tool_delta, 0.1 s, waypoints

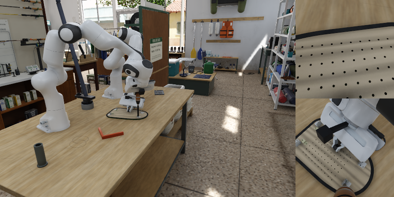R -77 408 1347, -25 80 54, 92 2 40, 33. L -157 581 1452, -29 69 -66, -92 0 40, 0. Camera 605, -1 32 95, 100 2 0

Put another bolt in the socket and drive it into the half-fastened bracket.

R497500502500500500490 L496500503500500499500
